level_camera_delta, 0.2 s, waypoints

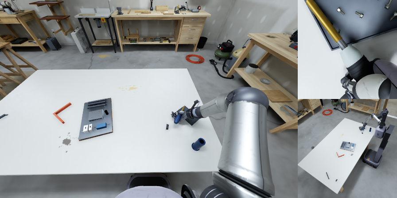R 175 623 405, -82 19 54, 7 97 -23, 0, tips 14 55 98, 18 60 105, 4 33 102, -10 44 101. Base. Head 0 50. Camera 1435, 0 76 65, 100 0 0

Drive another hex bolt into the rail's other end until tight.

R498499499500500500500t503517489i500493499m501496498r500500501 B500500500
